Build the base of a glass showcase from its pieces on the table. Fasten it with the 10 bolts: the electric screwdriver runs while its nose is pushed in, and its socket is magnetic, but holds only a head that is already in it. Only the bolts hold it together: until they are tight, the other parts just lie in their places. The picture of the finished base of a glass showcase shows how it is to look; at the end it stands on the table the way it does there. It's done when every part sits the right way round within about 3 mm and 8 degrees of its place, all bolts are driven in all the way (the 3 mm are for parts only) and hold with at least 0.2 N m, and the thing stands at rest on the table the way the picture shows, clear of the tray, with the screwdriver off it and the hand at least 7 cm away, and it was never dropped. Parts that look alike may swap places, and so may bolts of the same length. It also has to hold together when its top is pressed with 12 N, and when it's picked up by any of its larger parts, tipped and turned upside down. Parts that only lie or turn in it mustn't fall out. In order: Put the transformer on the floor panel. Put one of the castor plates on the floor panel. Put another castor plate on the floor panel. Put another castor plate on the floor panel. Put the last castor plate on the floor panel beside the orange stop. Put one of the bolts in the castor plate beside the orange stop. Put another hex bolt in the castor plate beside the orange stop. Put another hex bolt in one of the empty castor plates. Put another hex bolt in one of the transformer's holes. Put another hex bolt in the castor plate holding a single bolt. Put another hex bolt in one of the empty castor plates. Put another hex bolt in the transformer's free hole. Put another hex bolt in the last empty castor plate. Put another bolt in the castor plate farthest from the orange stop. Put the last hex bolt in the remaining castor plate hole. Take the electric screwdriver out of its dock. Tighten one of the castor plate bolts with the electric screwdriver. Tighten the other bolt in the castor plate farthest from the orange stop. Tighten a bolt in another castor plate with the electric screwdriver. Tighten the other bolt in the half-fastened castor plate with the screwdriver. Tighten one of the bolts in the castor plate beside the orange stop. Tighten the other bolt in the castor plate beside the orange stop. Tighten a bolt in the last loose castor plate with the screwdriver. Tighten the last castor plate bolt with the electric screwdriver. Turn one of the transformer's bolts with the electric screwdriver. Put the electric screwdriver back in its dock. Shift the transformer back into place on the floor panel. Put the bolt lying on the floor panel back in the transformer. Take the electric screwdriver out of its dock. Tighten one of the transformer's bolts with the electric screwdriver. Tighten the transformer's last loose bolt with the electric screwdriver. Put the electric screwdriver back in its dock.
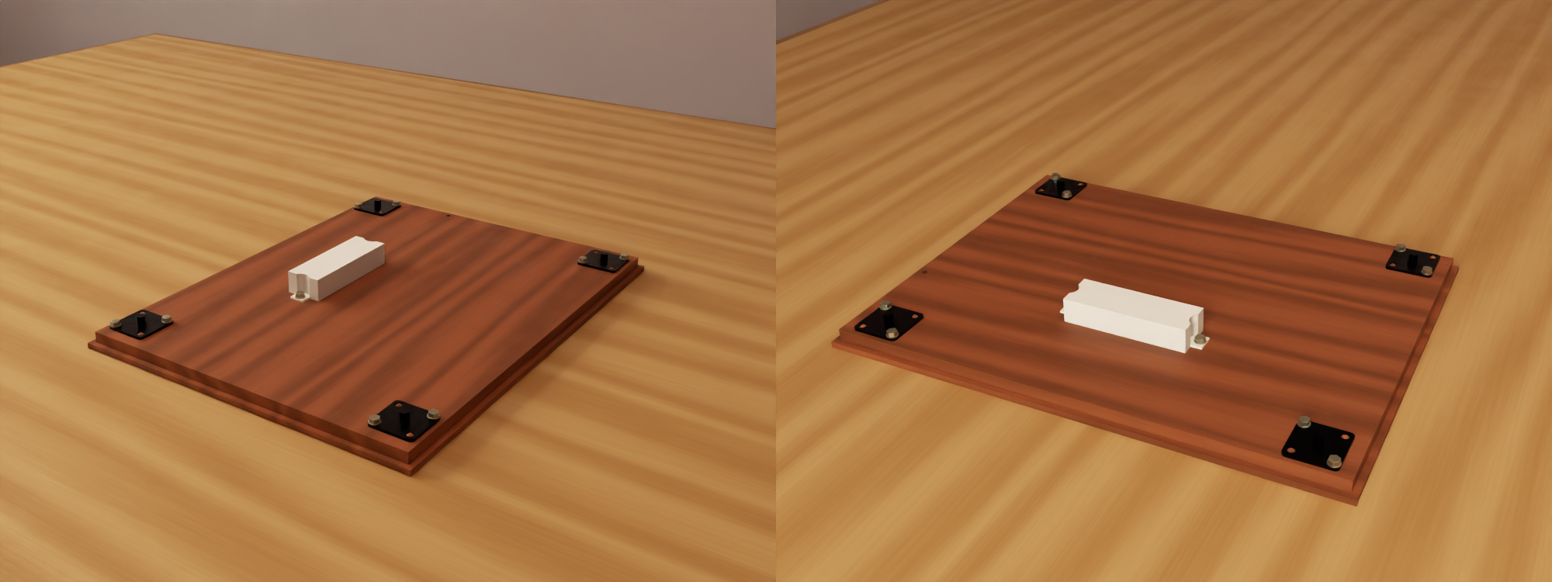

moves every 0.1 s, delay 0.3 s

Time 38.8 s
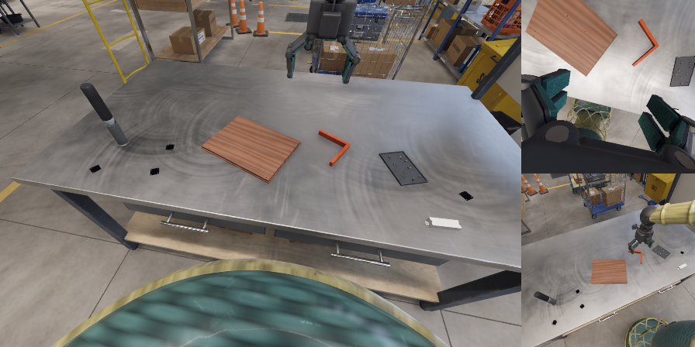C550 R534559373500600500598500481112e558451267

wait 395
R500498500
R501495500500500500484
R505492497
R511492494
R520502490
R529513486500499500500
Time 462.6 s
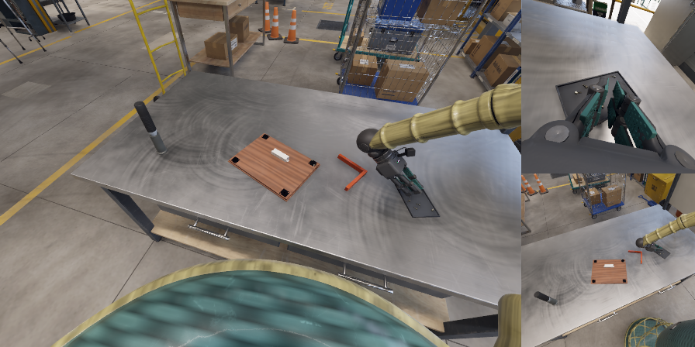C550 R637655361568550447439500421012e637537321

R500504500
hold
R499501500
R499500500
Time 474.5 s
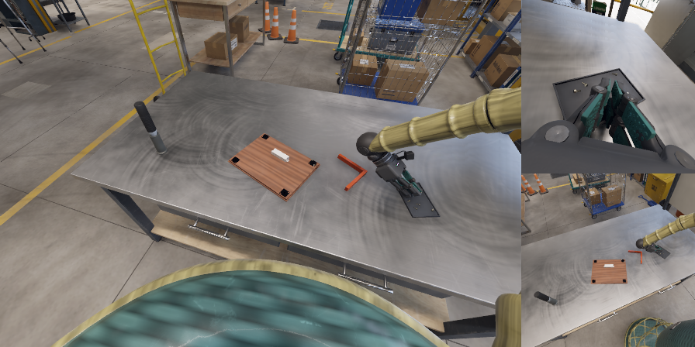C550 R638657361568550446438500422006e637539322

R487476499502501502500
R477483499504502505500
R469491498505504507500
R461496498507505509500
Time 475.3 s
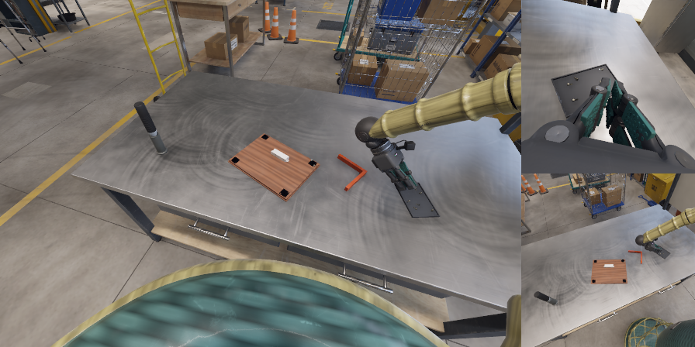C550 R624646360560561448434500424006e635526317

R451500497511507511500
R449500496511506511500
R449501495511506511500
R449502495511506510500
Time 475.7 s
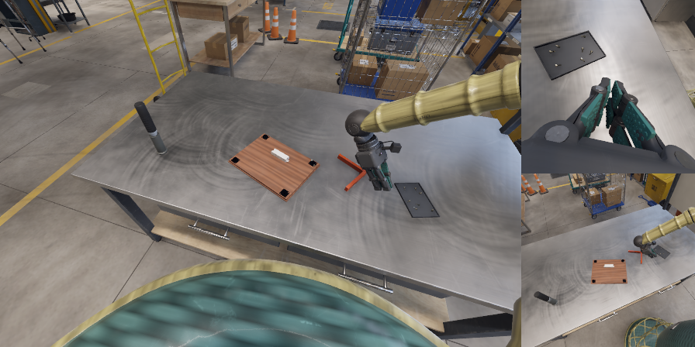C550 R603646359545577454428500430006e637524315

R449502496512506510500
R448502496512506510500
R448502496512507510500
R448502497512506510500
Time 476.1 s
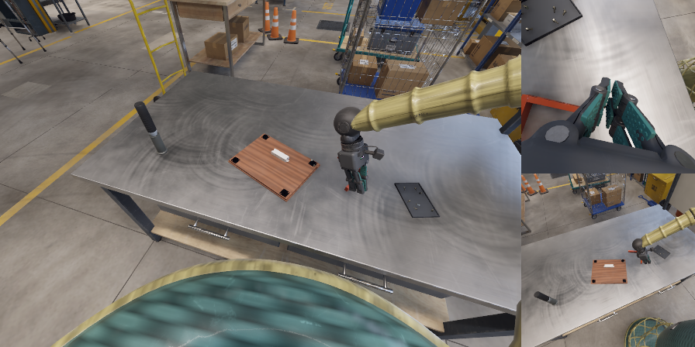C550 R581646357529589464422500437006e637523314

R448502497513506510500
R448502496513506509500e490499508
R449502496513506508500
R451507496512505508500
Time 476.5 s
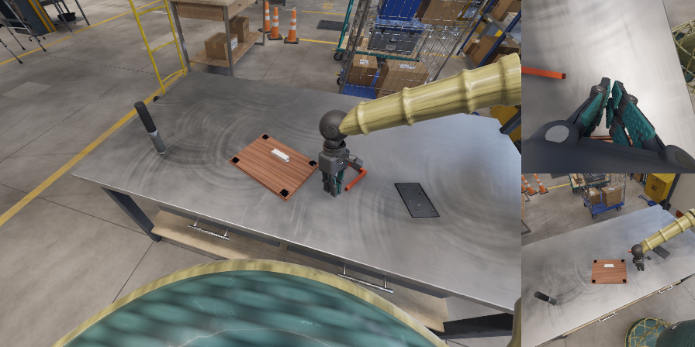C550 R559647356514597479417500444006e634522316

R455512496511504507500
R466515497509504506500
R477516498506503504500
R487512499503501503500
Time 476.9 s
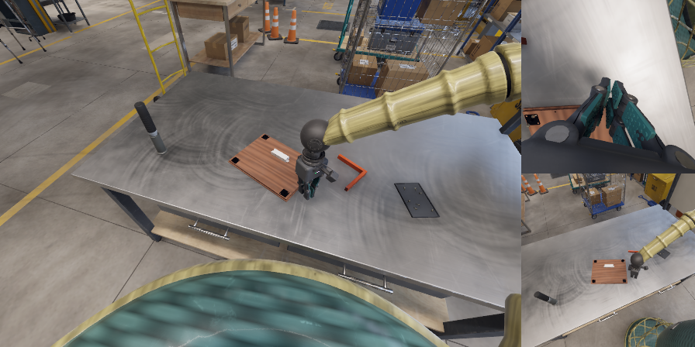C550 R538649354502600497413500451006e627520321

R494506500
R498502500
R499501500501501500500
hold
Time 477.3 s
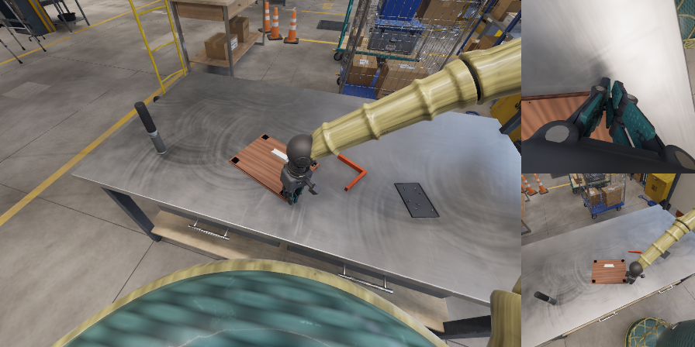C550 R527655353497600506411500455006e620522327

hold
hold
hold
hold
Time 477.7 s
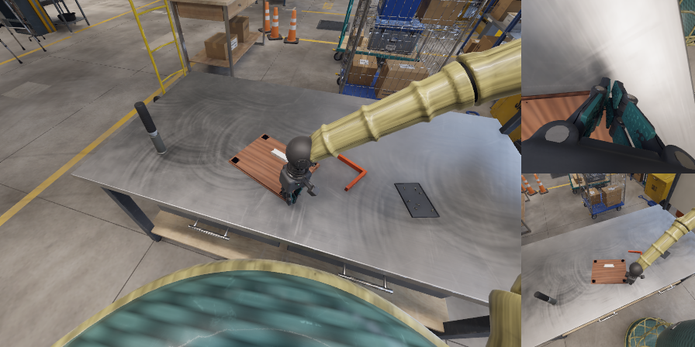C550 R526655353496600507411500455006e620522327

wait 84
R500500501
hold
R499503501
R499505501
R499505500
R499504499
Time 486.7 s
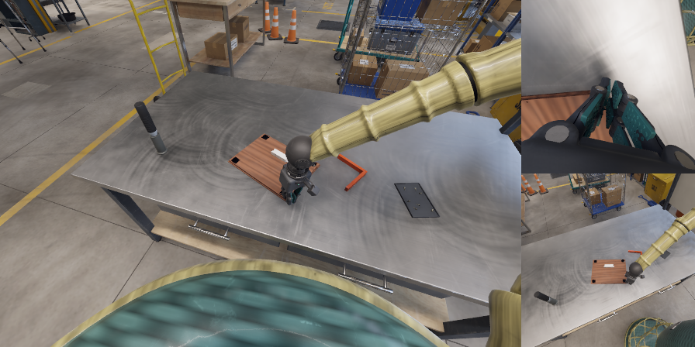C550 R526655354496600507411500455006e620523327

R499504499
R500504500
hold
R500502500
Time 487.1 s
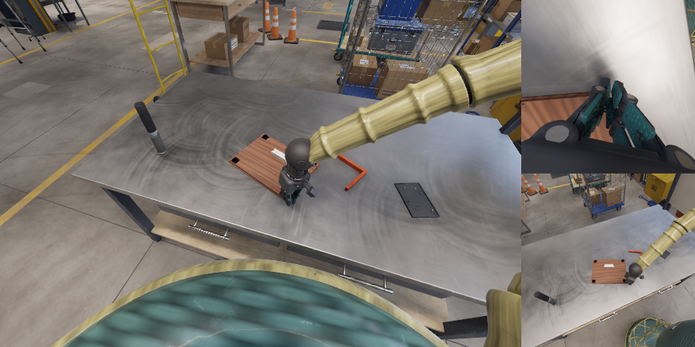C550 R526658354496600507411500455006e619524328

hold
hold
hold
hold
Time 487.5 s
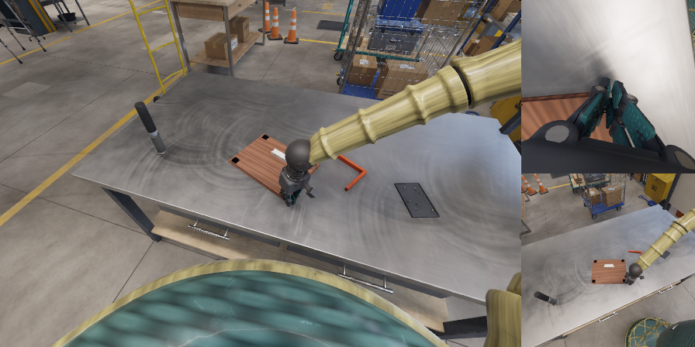C550 R526658354496600507411500455006e619524328

hold
hold
hold
hold
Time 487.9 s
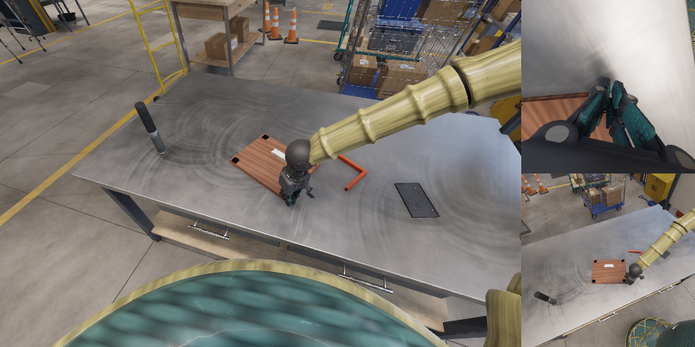C550 R526658354496600507411500455006e619524328

hold
hold
hold
hold
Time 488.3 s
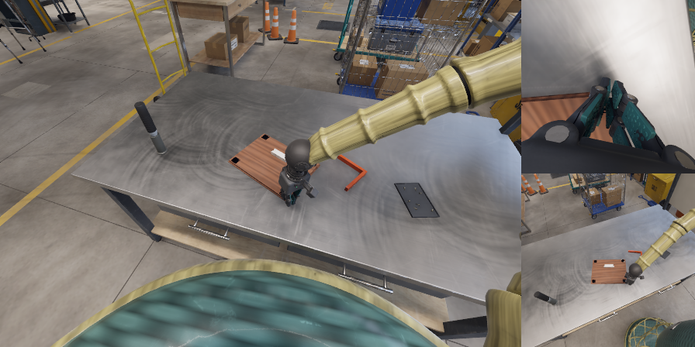C550 R526658354496600507411500455006e619524328

hold
hold
hold
hold
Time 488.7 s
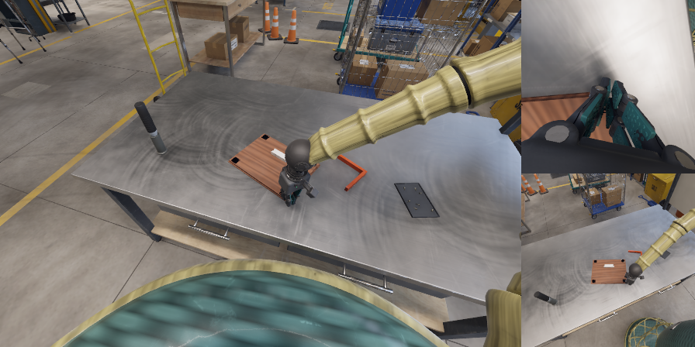C550 R526658354496600507411500455006e619524328

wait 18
R500502501
R501502501
hold
R501502501
hold
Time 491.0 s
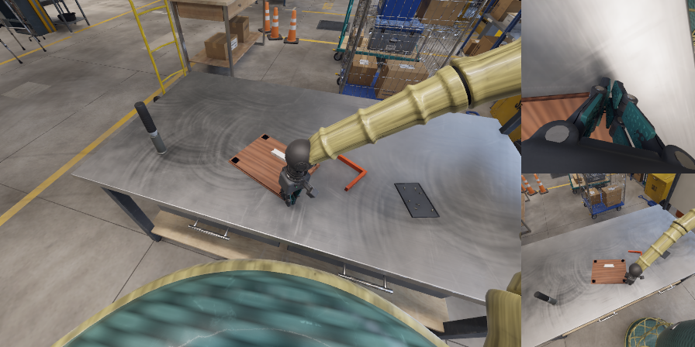C550 R526658354496600507411500455006e619524328

hold
hold
hold
hold
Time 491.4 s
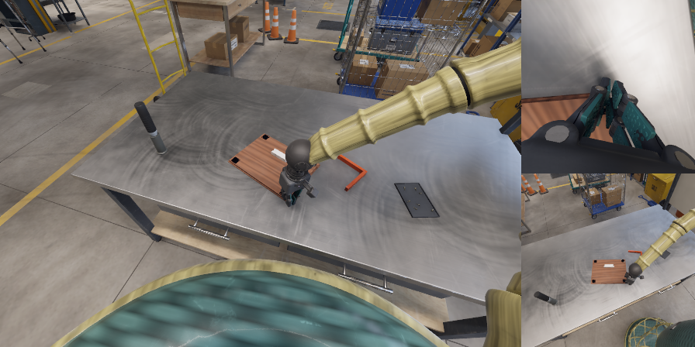C550 R526659354496600506411500455006e619525328

hold
hold
hold
hold
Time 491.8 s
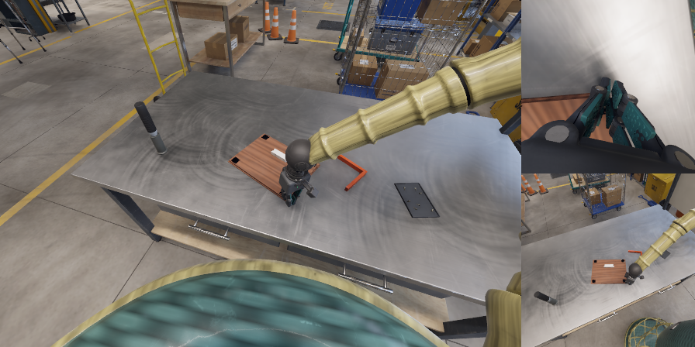C550 R526659354496600507411500455006e619525328

hold
hold
hold
hold
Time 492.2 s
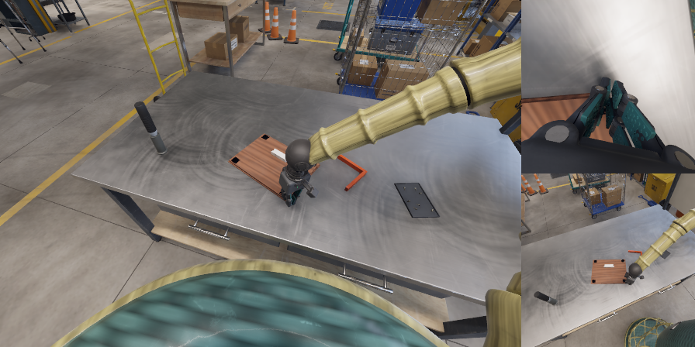C550 R526659354496600506411500455006e619525328

hold
hold
hold
hold
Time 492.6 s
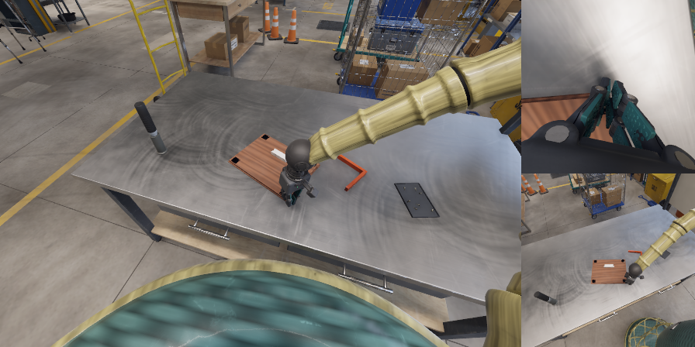C550 R526659354496600506411500455006e619525328

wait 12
R500500501500500500514
R500500501500500500507
hold
hold
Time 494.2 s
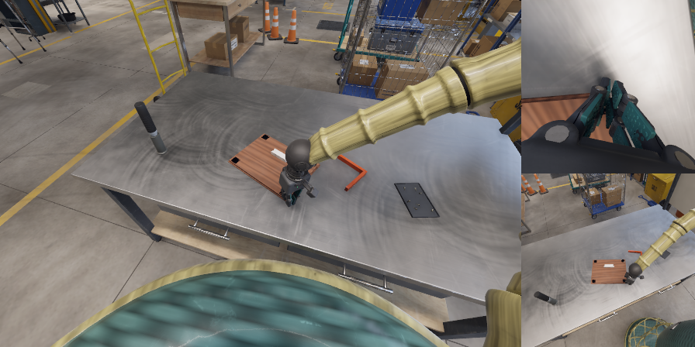C550 R526659354496600506411500455006e619525328

R500500499
hold
hold
hold
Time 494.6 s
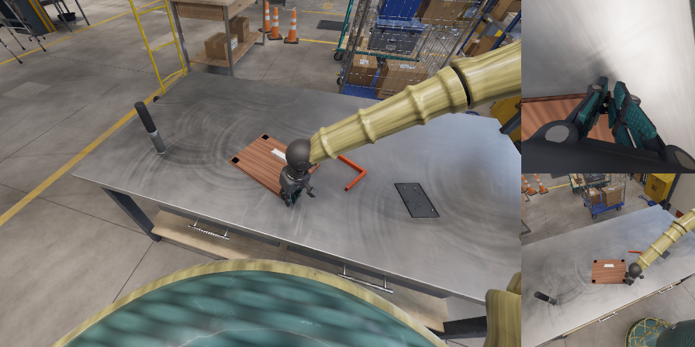C550 R526659354496600506411499455013e619525328

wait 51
R500499500
R499497500
R501493500500499500500
R505486499499498499500
R513483498497495498503
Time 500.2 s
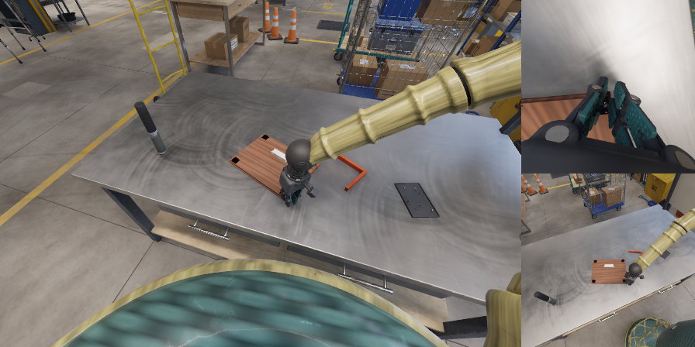C550 R527658354496600506411499455013e619525328

R525485498495490497503
R535490498493486496496e526501481
R544495498491482494500
R550497499490479491500
